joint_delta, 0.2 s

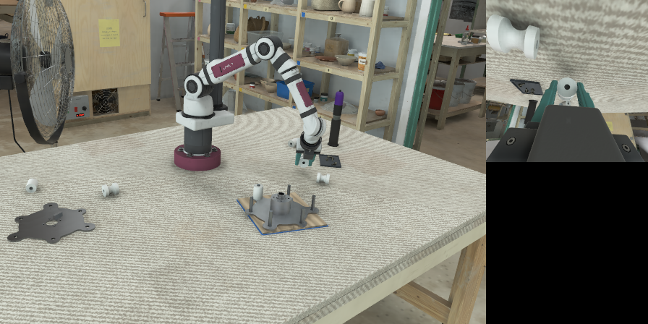R joints -21 53 94 20 74 12, 284 260 804, -50 43 -76, -65 -76 0, 35. Camera 1332 -920 1419, -70 60 -37, 63 77 6

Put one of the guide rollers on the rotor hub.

R498452524473447580491
